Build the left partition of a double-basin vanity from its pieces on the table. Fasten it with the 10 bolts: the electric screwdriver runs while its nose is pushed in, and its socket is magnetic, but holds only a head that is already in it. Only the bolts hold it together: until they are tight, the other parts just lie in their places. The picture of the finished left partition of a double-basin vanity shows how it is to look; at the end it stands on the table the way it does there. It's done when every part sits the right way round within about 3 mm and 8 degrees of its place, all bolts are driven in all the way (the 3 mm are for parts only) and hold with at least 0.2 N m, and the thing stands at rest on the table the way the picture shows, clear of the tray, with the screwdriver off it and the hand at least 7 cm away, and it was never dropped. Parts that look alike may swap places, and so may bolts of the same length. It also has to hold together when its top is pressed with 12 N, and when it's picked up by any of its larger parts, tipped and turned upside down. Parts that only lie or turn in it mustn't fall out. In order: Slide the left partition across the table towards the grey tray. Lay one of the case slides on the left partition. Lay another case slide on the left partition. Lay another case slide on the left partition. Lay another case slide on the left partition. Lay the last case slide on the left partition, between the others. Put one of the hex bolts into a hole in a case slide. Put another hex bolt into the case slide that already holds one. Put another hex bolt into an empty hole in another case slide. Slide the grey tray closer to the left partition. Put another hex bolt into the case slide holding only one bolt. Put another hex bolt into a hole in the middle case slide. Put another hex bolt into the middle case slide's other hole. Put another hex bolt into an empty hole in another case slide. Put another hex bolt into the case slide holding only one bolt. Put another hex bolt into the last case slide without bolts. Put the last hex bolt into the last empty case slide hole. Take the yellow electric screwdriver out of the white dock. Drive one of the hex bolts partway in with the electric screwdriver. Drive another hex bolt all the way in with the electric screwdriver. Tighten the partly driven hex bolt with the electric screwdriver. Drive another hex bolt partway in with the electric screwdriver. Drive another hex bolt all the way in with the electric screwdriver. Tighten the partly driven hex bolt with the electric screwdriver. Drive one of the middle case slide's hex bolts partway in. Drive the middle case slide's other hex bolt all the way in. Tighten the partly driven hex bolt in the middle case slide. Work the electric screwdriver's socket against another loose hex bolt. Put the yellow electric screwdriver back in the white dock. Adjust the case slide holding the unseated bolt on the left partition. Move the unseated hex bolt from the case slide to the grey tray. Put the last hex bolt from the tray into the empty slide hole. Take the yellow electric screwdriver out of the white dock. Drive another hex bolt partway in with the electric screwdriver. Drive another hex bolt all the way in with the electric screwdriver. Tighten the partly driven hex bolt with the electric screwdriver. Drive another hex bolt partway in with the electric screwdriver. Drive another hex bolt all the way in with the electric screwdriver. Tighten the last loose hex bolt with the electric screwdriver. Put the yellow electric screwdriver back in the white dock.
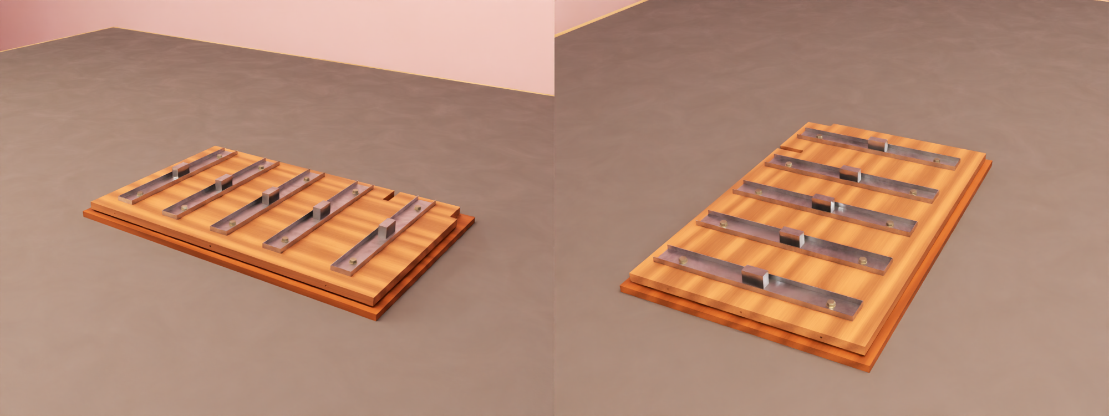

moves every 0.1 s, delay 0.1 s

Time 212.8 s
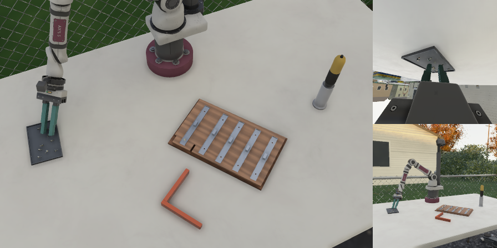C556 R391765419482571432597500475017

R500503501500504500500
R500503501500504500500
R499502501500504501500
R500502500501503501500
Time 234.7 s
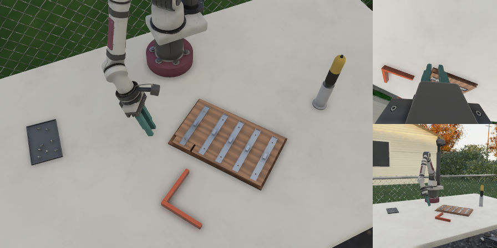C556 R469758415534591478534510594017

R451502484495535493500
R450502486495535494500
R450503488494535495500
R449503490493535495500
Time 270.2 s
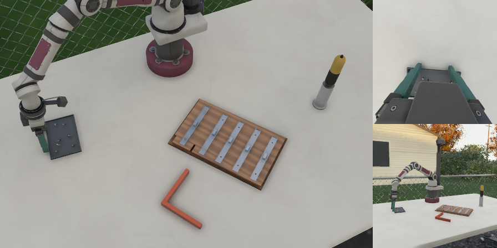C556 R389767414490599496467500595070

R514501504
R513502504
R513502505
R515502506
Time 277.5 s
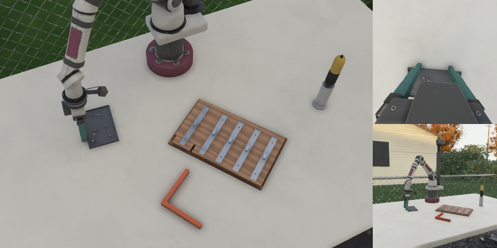C556 R416767424491600496467500595070

R500495500
R499492499501500499460
R499490499502499497460
R503490501504498494460
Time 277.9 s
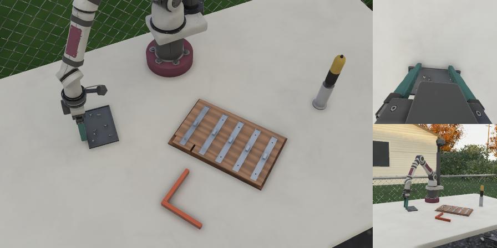C556 R416765424492600497467500595070

R508492502507496490462
R513493502509494485500
R518494503511493480500
R521496505512493478500
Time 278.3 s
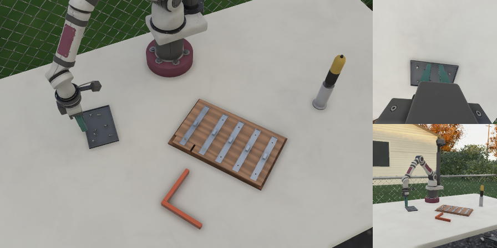C556 R419761424506600507462496592017

R522497506512492476500
R522498506512492475500
R521501506511493476500
R519504506510494478500
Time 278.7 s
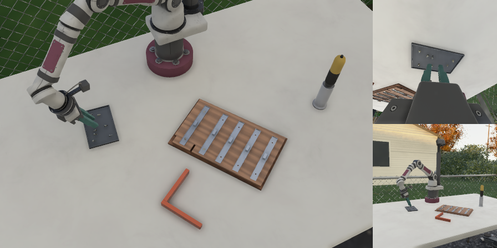C556 R429759426537589527450495586017

R515507505507496482500
R511509504505497487500
R506509503503498492500
R502508502
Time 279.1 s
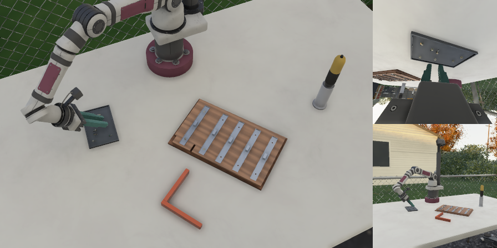C556 R435762429556573539443499582017

R500505501
R500503500
hold
hold
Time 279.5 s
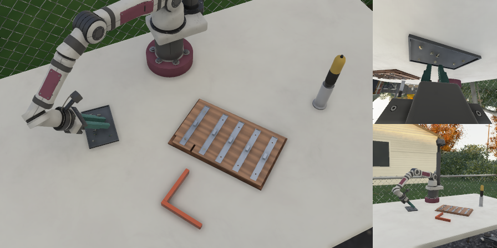C556 R436764429558571540442500582017

hold
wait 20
R500500500500501500494
R499502500500502500500
R499503500500504500500
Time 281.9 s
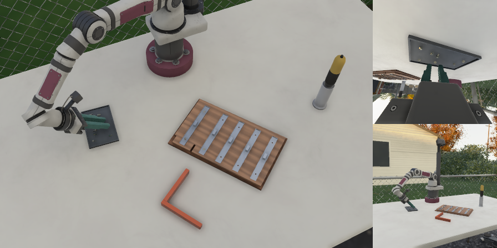C556 R436764429558571540443500582016

R499504500500504500500
R499503499501504500500
R500503499
R500502500
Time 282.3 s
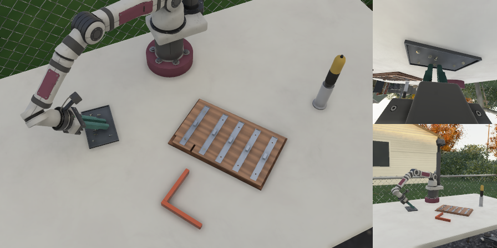C556 R435766429560571537448500585011

hold
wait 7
R501500499
hold
R500501499
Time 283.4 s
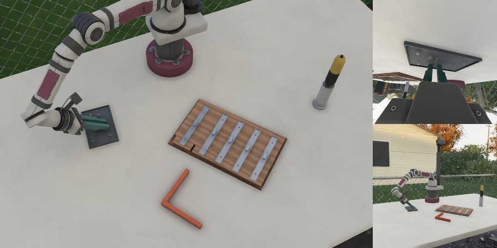C556 R435766429560571537448500585011

R500502500
hold
R500501500500500500497
hold
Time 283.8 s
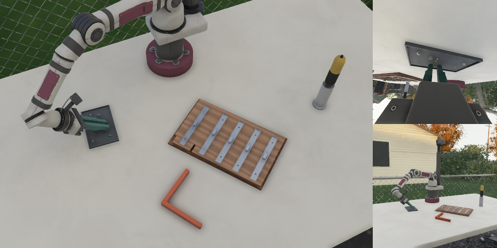C556 R435766428560571537448500585011

hold
R501501501500500500497
hold
hold
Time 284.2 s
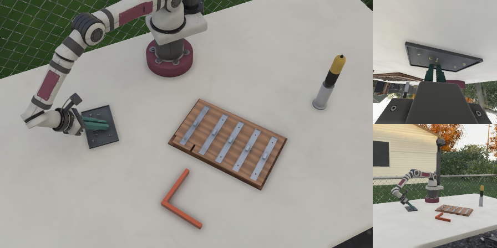C556 R436766428561571537448500586006

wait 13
R500501500
R499500500
R499497500
R500494500
R503492499499500501500
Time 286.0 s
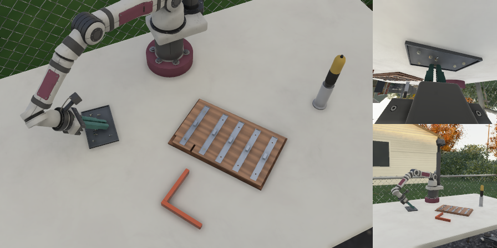C556 R435765429561571537448500586006

R508492498498499501500
R516492496497498502500
R524490493495497504500
R533489493493496506500
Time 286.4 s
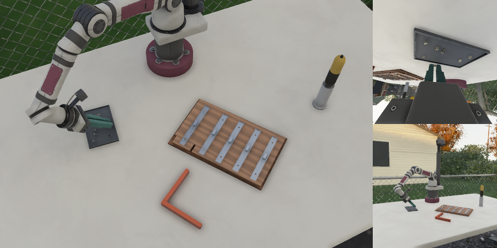C556 R442762427557575535446502584006

R541489494491495506500
R545490494491495507500
R545490494491494507500
R546490495491494507500
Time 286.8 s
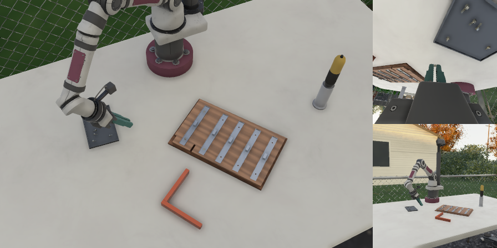C556 R461757424545585528438507578006

R548491498491494507500
R550493500491494507500
R551495501492494507500
R551498501492494507500
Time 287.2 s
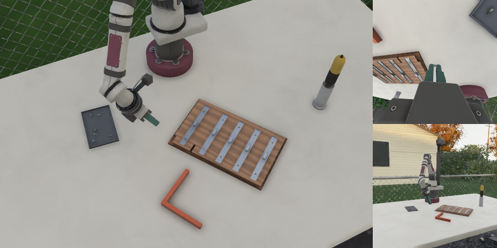C556 R479755424534592521431509572006

R551500500492493507500
R550502502493493507500
R550503505493493508500
R548504507492493508500
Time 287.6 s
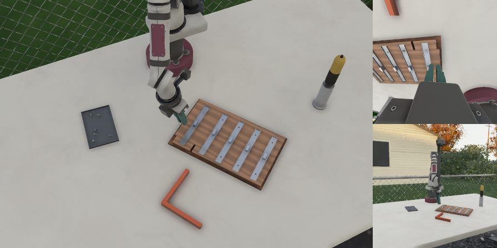C556 R503755425518598512422506563006

R546506509493493508500
R545507510494493507500
R543507510494493507500
R536507509495494506500
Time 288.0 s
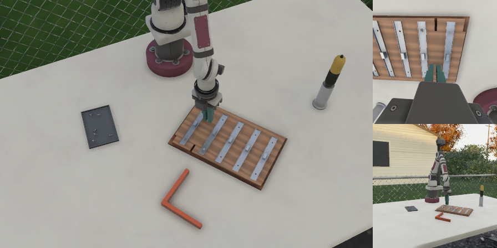C556 R520758429506600504416502555006

R526506507497496504500
R515506504498497502500
R507505502
R502504501
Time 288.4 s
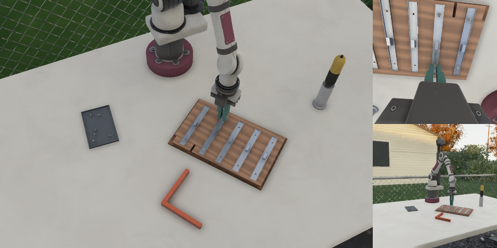C556 R530760431499600499413500550006

hold
R500501500
R500501500
hold
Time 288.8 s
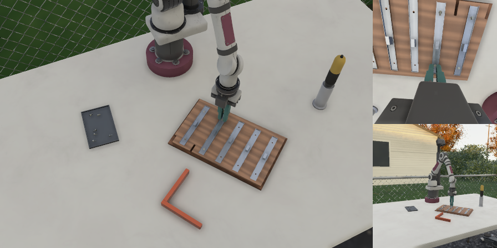C556 R530761431500600500413500550006

hold
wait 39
R501501502
R502501503
R501502503
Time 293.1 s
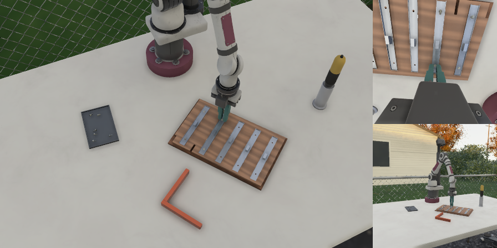C556 R530761432500600500413500550006

R500502502
R500502501
R501502501
hold
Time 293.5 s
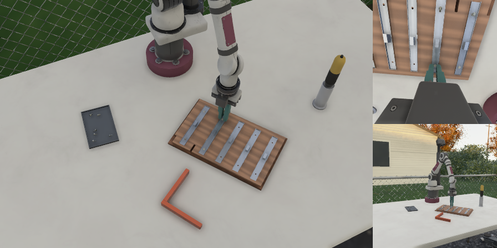C556 R530762433500600500413500550006

R500501500
hold
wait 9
R500501500
hold
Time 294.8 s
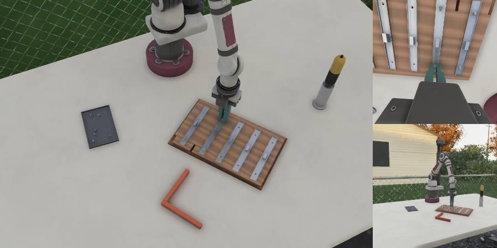C556 R530763433500600500413500550006

R500501500
hold
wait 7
R500500500500500500505
hold
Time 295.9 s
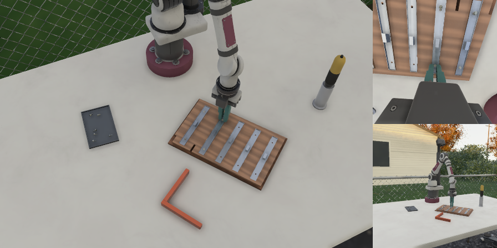C556 R530763433500600500413500550006

hold
hold
hold
hold
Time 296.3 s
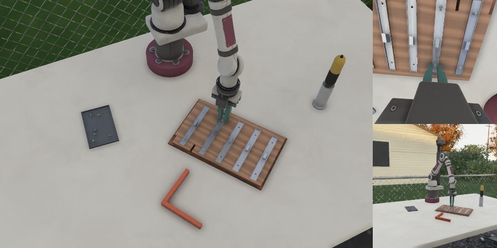C556 R530763433500600500413500550011

hold
hold
hold
hold
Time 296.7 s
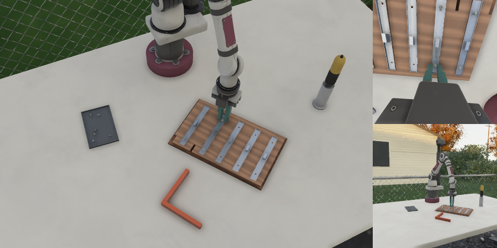C556 R530763433500600500413500550011

hold
hold
hold
hold
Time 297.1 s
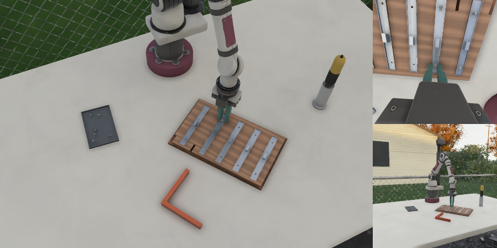C556 R530763433500600500413500550011

hold
hold
hold
hold
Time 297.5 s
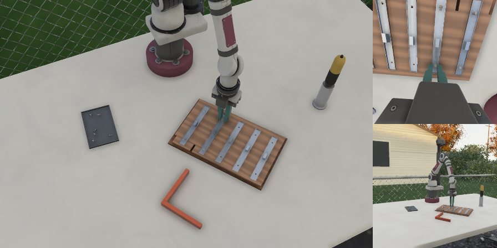C556 R530763433500600500413500550011

hold
hold
hold
hold
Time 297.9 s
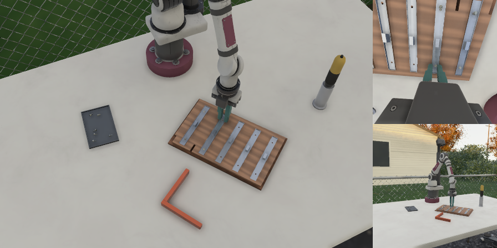C556 R530763433500600500413500550011

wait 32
R500499500
R500498501
R500495501
R499492500
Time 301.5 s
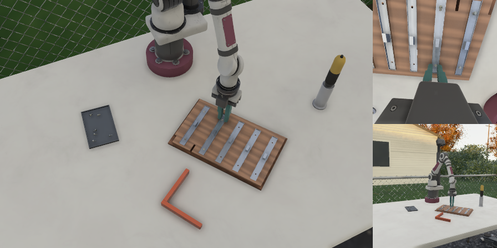C556 R530762433500600500413500550011

R496491498501500501506
R491491495503500502500
R482492491506500503500
R470495488509500504500
